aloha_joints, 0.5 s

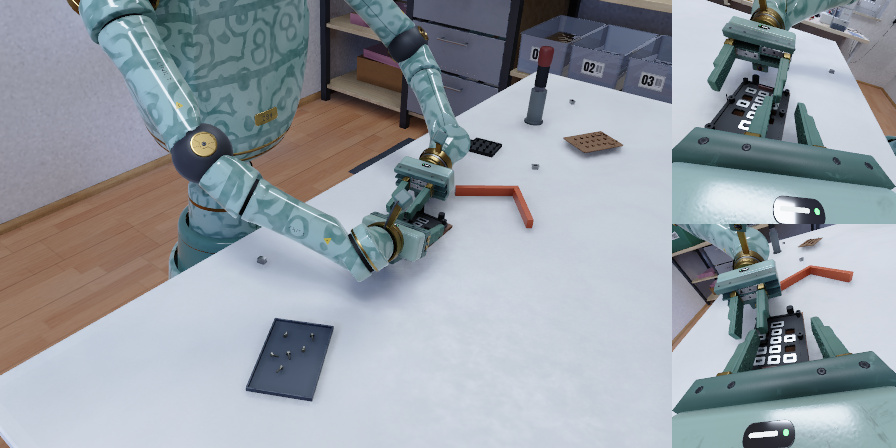R joints 52 8 -70 40 -62 71 -131, 489 55 800, -12 96 -27, 99 13 0, 72. L joints 32 38 -60 79 -55 51 -122, 432 78 798, 13 -96 -25, -99 -13 0, 32. Torso joints 335. Base. Camera 1016 -773 1446, -55 62 -55, 75 66 0
[0.563, 0.668, -1.044, 1.382, -0.965, 0.893, -2.133, 0.29, 0.907, 0.148, -1.225, 0.704, -1.083, 1.240, -2.289, 0.65, 0.335, 0.000, 0.000, 0.000]

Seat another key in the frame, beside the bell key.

[0.596, 0.639, -1.046, 1.326, -0.970, 0.929, -2.144, 0.29, 0.946, 0.071, -1.223, 0.535, -1.080, 1.324, -2.374, 0.65, 0.335, 0.000, 0.000, 0.000]
